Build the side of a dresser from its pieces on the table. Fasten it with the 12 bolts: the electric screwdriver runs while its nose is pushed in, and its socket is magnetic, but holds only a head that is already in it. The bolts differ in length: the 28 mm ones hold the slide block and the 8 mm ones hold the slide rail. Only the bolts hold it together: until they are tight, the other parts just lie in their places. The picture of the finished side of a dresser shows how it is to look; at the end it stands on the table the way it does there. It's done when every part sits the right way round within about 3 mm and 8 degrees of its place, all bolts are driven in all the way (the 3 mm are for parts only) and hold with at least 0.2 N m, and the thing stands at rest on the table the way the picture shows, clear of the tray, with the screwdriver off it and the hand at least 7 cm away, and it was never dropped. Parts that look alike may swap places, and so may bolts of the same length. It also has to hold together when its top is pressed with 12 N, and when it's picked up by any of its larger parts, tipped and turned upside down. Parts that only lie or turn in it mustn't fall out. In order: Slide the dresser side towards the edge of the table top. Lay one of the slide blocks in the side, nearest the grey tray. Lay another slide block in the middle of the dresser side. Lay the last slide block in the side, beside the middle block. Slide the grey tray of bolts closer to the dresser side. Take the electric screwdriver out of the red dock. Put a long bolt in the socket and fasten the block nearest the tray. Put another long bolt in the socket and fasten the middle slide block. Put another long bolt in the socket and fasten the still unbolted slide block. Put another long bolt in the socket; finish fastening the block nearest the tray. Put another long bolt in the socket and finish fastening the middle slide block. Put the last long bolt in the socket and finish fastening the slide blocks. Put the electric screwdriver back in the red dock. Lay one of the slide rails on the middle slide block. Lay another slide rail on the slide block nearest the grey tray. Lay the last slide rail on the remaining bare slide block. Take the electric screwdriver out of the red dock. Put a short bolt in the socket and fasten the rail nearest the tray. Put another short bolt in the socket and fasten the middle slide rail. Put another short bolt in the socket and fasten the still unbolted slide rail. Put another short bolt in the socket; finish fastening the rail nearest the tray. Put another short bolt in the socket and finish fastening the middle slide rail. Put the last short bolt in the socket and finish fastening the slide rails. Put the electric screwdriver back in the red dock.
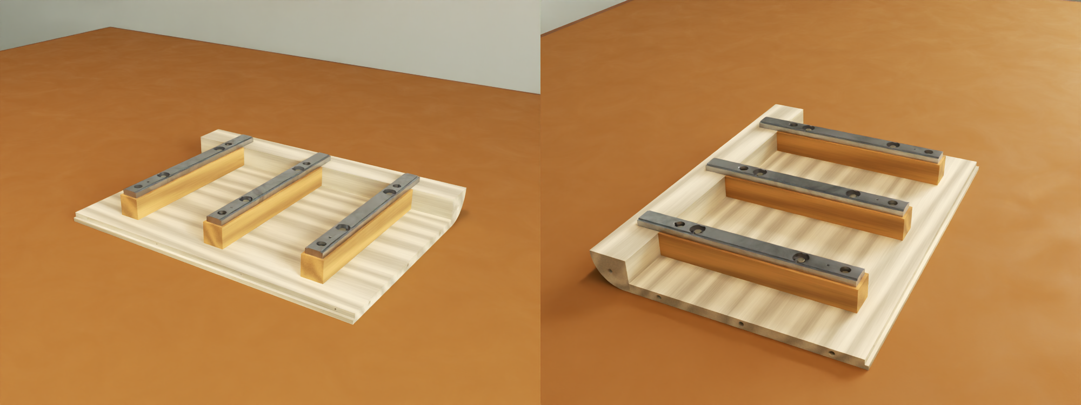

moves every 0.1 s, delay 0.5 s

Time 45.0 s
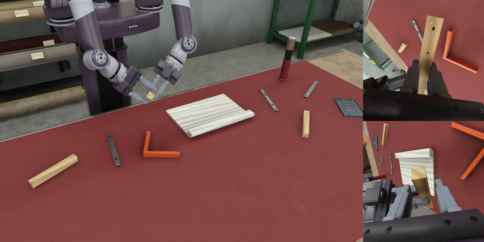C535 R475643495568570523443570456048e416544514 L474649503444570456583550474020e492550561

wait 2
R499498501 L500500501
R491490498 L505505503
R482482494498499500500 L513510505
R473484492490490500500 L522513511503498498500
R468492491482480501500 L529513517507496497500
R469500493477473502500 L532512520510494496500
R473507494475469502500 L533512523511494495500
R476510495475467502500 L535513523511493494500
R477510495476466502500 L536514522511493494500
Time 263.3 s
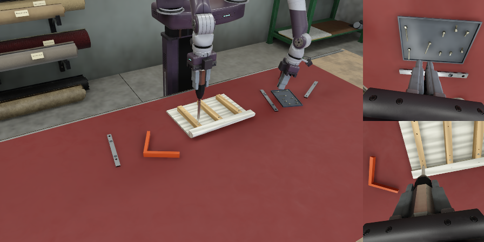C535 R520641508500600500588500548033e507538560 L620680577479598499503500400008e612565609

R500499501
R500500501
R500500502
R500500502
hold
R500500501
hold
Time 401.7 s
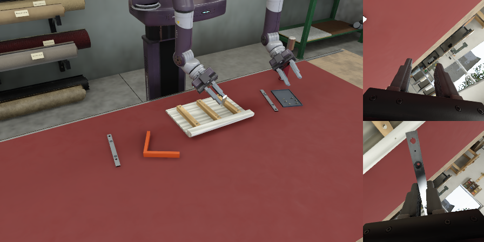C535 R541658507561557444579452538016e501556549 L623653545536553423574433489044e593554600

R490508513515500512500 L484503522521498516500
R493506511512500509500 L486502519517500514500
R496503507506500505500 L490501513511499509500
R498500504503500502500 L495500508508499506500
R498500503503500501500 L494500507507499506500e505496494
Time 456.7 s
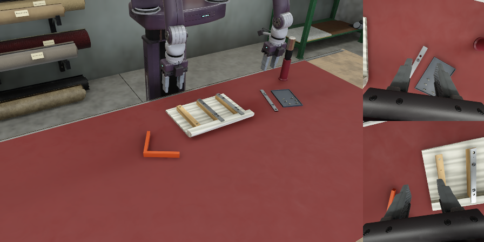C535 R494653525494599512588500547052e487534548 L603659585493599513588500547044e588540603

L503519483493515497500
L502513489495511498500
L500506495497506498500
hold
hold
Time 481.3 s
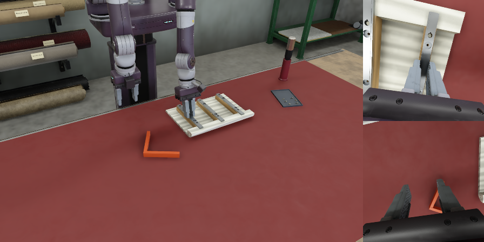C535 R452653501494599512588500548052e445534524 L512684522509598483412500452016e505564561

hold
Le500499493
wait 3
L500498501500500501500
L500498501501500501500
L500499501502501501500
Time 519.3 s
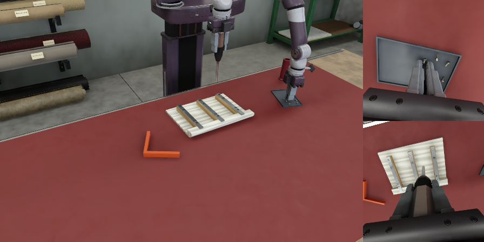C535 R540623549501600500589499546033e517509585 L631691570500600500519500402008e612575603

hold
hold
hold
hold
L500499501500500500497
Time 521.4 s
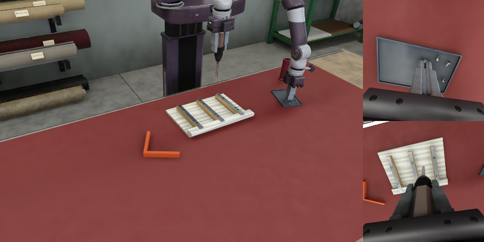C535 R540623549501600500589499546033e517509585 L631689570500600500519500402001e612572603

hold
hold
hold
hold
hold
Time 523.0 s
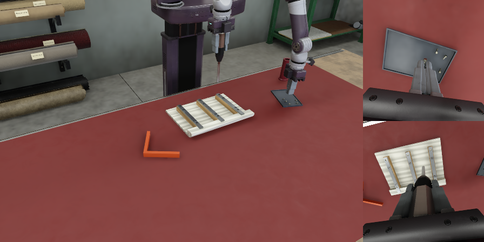C535 R543624550509600502588491546033e516510583 L627683569496600497544499410002e611566603

R515507507504500484500 L480493498501460513500
R514507505504500485500 L480493497502461513500
R513506504503500486500 L479494498503461514500
R509504503502500489500 L480494498503461515500
R506502503501500491500 L480493499504462516500
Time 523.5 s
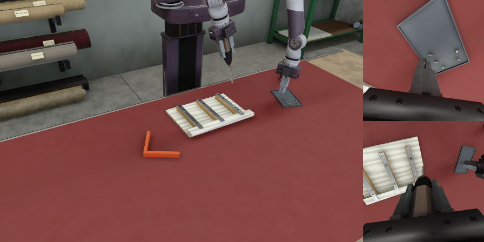C535 R551629553533594509583466545033e516515577 L618680568486598488590508458002e610561603

R505501503501500493500 L480493500505462516500
R503500503501500496500 L481493499506463517500
L482494498507463518500
L482494498508464519500
L481493499509465519500
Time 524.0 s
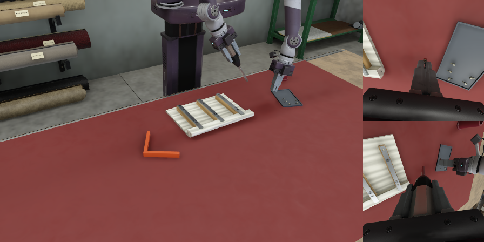C535 R558633555555583513572445543033e515522571 L607677567474594478590532531002e609559604

R499498501 L481492500509465520500
L480493500510466521500
L481493499510468521500
L482493499511470520500
L485494499509477516500
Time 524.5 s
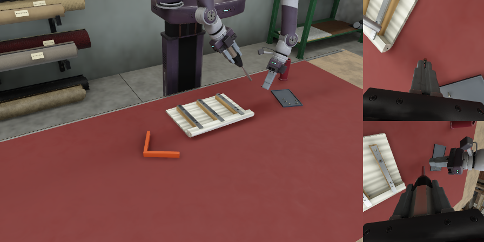C535 R560634556559580514569441542033e515523570 L597674565463588469534544583002e608558604

L489496500506484512500
L494498500503491507500
L498499501501497503500
hold
L500499501500500500500
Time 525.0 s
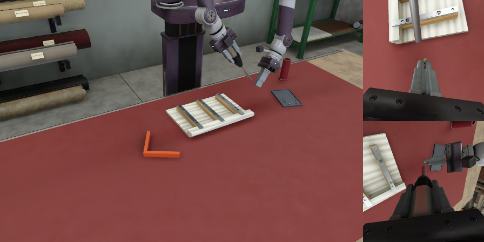C535 R559634556559580514569442542033e515523570 L587671565453579461466525591002e606558603

hold
hold
hold
hold
hold
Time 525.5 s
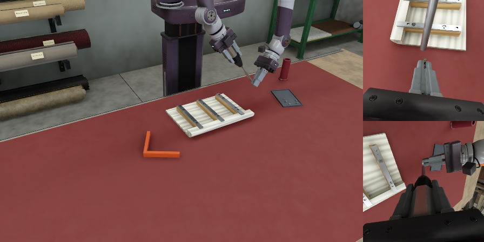C535 R559634556559580514569442542033e515523570 L585670564451577459453517587002e606558603

hold
hold
hold
R500501504
R501505507
R503507508
R503506505
R502503503 L500498501
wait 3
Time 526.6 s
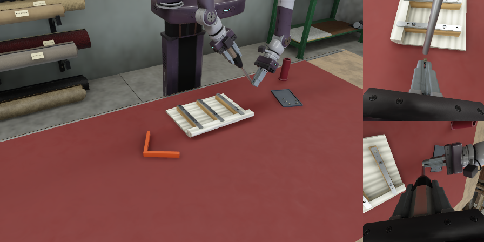C535 R560636557559580514569442542033e516524570 L585670564451577459453517587002e606558603

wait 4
R500499501
R501499501
R501499501
R500499501502503500500
R500499501507509501500
R500499501510513503500
R500500501511515503500 L499499501
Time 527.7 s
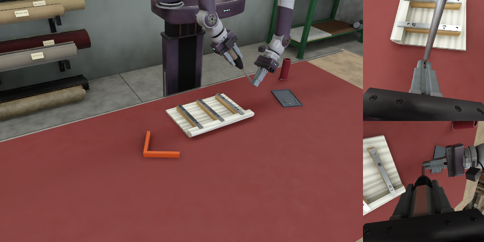C535 R561638558559580514569442542033e517526569 L585670564451577459453517587002e606558603

R500499502511515503500
R500499502511515503500
R500499501511515502500
R499499501511515502500
R500499501509512502500
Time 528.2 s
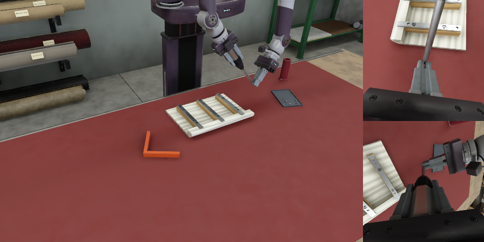C535 R562638558558580514576440525033e518526569 L585670564451577459453517587002e606558603

R500499502504506501500
R500499502501502500500
hold
hold
R500499501501501500500
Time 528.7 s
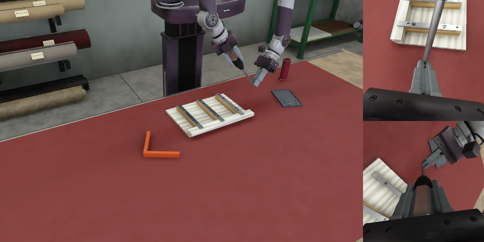C535 R561638558558580514581442490033e518526569 L585670564451577459453517587002e606558603

R500499501505507501500
R500499501509512502500
R500499501510515503500
R500499501511515503500
R500499501511515503500
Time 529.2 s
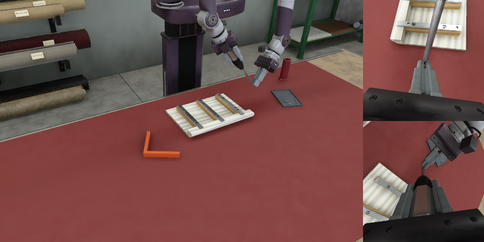C535 R561638558558580514581443486033e518526569 L585670564451577459453517587002e606558603

R500499501511515502500
R500499501511515502500
R500498501510514502500
R500498502505508501500
hold
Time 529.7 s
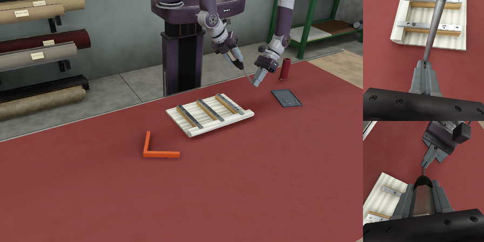C535 R561638558558580515577453457033e518526569 L585670564451577459453517587002e606558603

R500499501
hold
R500499501501501500500
R500499501504506501500
R500499501508511502500
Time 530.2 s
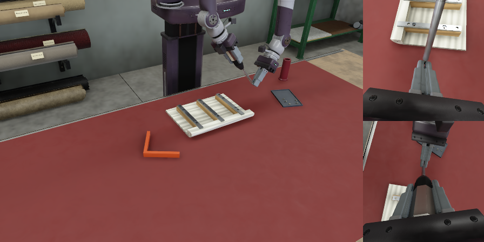C535 R561638558558580514567463435033e518525569 L585670564451577459453517587002e606558603

R500498501510514502500
R500499501510515502500
R500499501507510501500
R500499501503504500500
hold
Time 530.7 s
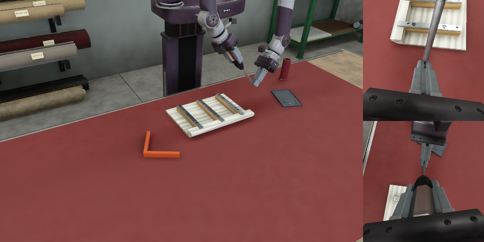C535 R561638558557581515562469428033e518526569 L585670564451577459453517587002e606558603

hold
hold
R500498501
R499497501
hold
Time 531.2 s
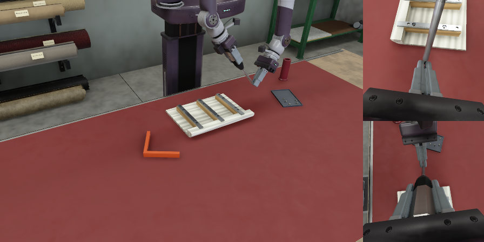C535 R561638558558580515551479416033e518526568 L585670564451577459453517587002e606558603

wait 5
R499497501
hold
hold
hold
hold
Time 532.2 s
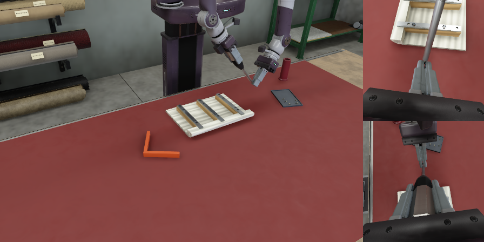C535 R561638558558580515551479417033e518525568 L585670564451577459453517587002e606558603

hold
R499498501
R497495500498498500500
R494491499496495499500
R495492499493490498500
R498495500491487497500
R499498500490486497500 L499500501
R499498500490486497500
R500498500490486497500
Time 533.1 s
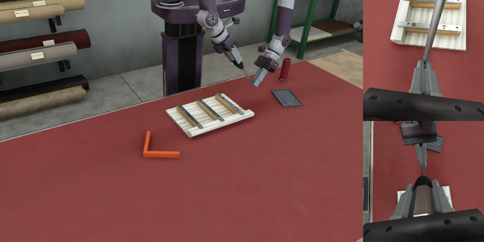C535 R560636557558580514554476419033e517524569 L585670564451577459453517587002e606558603

R500497500490486497500
R499497501489486497500
R499497501489486496500
R499498501490486497500 L500499501
R499498500490486497500
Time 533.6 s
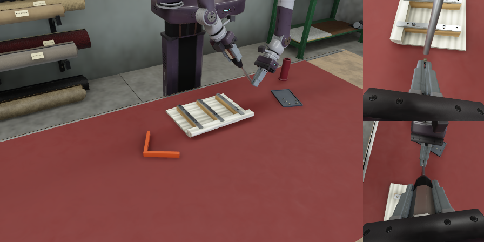C535 R560635557558580515570460441033e516523569 L585670564451577459453517587002e606558603

R499498500490486497500
R499497500490486497500
R499497500489486497500
R500498500489486497500
R500498501490486497500
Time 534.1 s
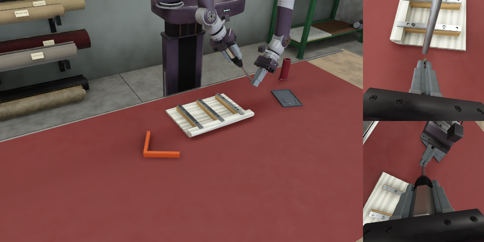C535 R560635557558580514579448468033e515523570 L585670564451577459453517587002e606558603

R499497501490486497500
R499497500490486497500
R499498500490486497500
R499498500490487497500
R499497501491488497500
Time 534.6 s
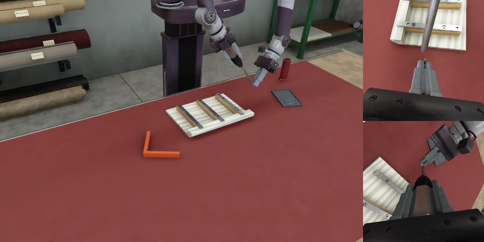C535 R560634556559580514581441501033e515523570 L585670564451577459453517587002e606558603

R500497501493491498500
R500498501495494499500
R499499501497496499500
hold
R499498501
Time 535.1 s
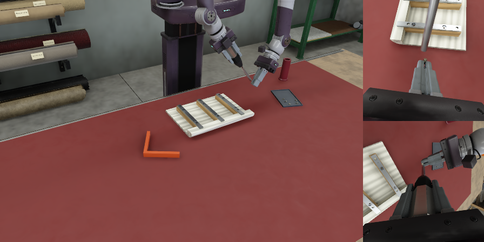C535 R559634556559579514573440533033e514523570 L585670564451577459453517587002e606558603

hold
Re493508516
hold
hold
hold
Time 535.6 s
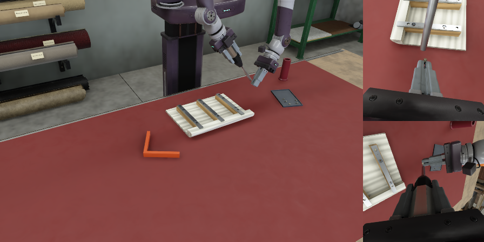C535 R559634555559579514569441543033e514523570 L585670564451577459453517587002e606558603

hold
hold
R500500502
R501504506
R502507507
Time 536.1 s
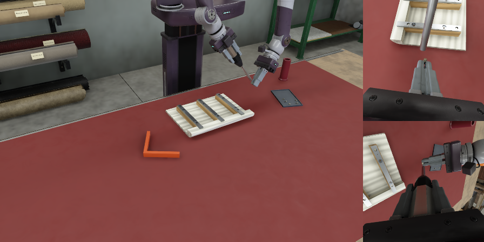C535 R559634556559579514569441543033e512525574 L585670565451577459453517587002e606559604

R503507506
R503504503 L500498501
hold
R500499501
hold
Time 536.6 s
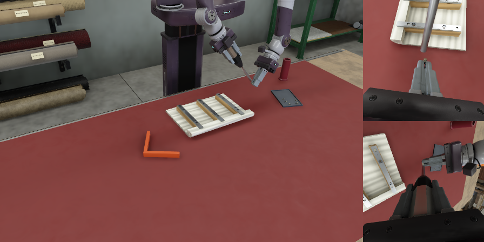C535 R560636557559579514569441542033e514527574 L585670564451577459453517587002e606559604

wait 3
R499497501
R500498501
R501499502
hold
R500499501501501500500
R500500501504506501500
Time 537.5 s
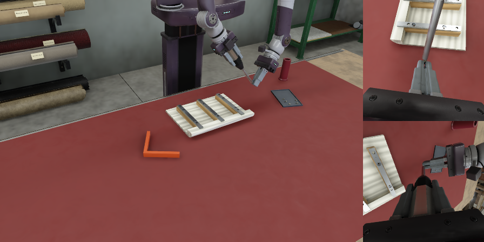C535 R561638557559579514569441542033e515528574 L585670564451577459453517587002e606558604

R500500501508512502500
R500499501511515503500
R500499501511515503500
R500499501511515503500
R500499501511515503500
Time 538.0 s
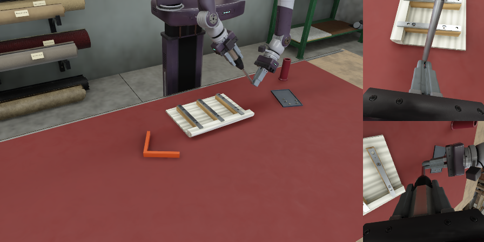C535 R562638558559579515570441540033e515528574 L585670564451577459453517587002e606558604

R500499501511515503500
R500499501510515502500
R500498501506509501500
hold
hold
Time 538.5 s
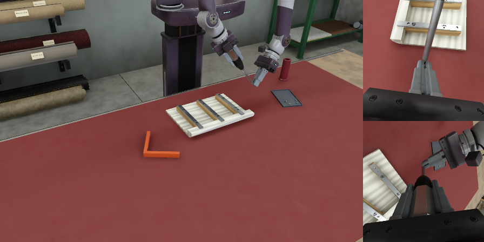C535 R561638558558580515580441504033e516528573 L585670564451577459453517587002e606558604

hold
hold
R499498501503505500500
R500498501507511502500
R500499501510514502500
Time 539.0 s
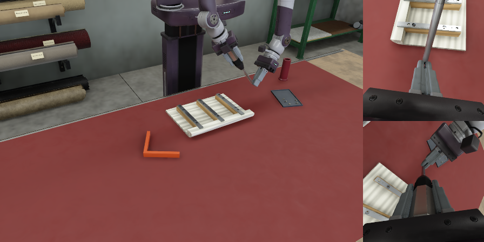C535 R562638558558580515581443487033e516528573 L585670564451577459453517587002e606558604

R500499500510515502500
R500499500508512502500
hold
hold
hold
hold
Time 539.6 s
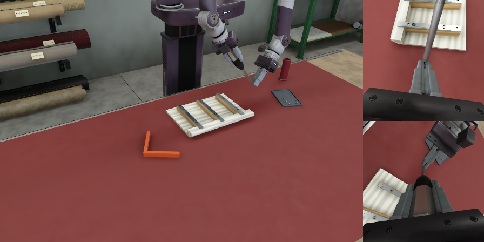C535 R562638558558580515579448468033e516528572 L585670564451577459453517587001e606558604

hold
R499498501
R499497501
hold
hold
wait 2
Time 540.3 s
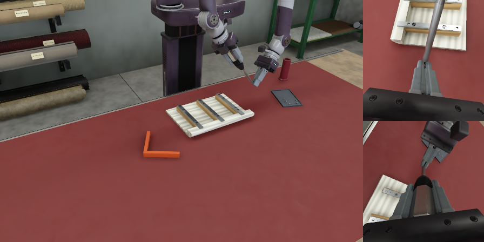C535 R562638558558580515577452459033e516528572 L585670564451577459453517587002e606558604

hold
hold
L499500501500500500514
L499500501500500500510
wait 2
R499498501 L500499501500500499497
R493491499 L505494504
R485481496499499501500 L513487508501500498500
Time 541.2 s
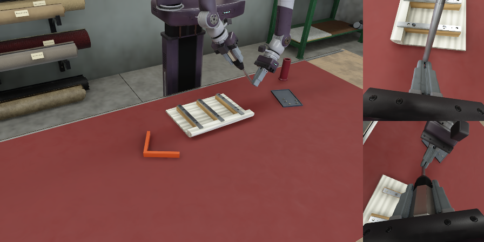C535 R562638558558580514577451459033e516527572 L585670564451577459453517587016e606558604

R486483489493492505500 L526492505505501494500
R492493481486483511500 L539504498509503488500
R499504476483478515500 L548514492512504484500
R502509475483476516500 L552517490513504482500
R500496509506508494500 L483493504495498505500
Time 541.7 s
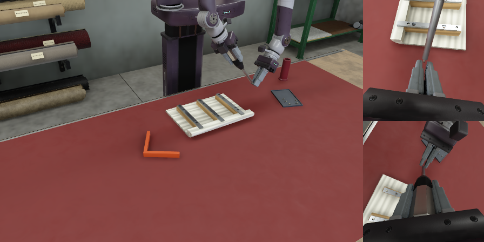C535 R560636557558580514577451459033e513524574 L587669565452577459454517587008e608555605

hold
L479489506
L496498502499500501500
hold
R502499499
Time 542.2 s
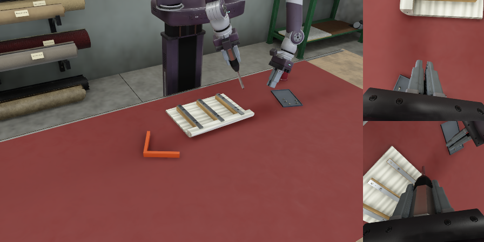C535 R557635548537592511593463494033e516523574 L606672563467591475462512592008e610555604

hold
hold
hold
R500500496496495503500 L509502500503501497500
R502506482489484511500 L535511498509503489500
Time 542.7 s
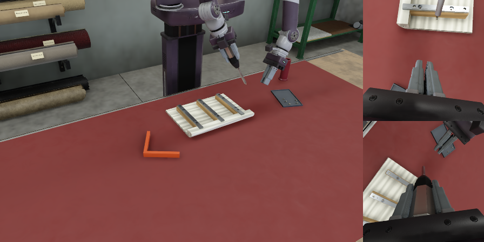C535 R557633552548587513586455476033e514522575 L597669565459585466457515589008e610554605

R504509472483475517500 L554519495514504483500
R504509471483473518500 L558521493514504481500
R502507475487474517500 L553518492513504482500
R499504480490476516500 L546513493512504483500
R498503483492479514500 L539510494510503485500
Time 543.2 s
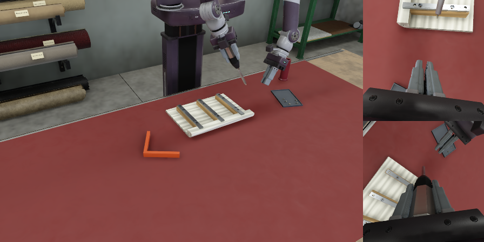C535 R557634551544589512589458484033e517523574 L600670565462587470459513590008e611556605

R499502487494484510500 L528506496508502488500
R500501493497490506500 L517503498505501492500
R499500497 L507501499503501495500
R499498500499499501500 L502500500501500498500
R499498501
